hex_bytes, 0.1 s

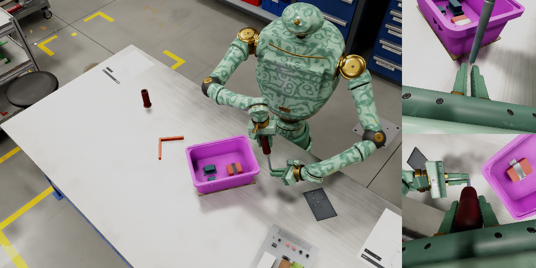R 203 1257 991, 20 98 -10, -95 22 22, 35. L 251 1438 964, -74 55 40, 49 2 87, 8. Base. Camera 1521, -4 76 64, 100 6 0

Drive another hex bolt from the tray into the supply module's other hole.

8018037A9800800800CC381F8037B57ED7C9924EA9800800800
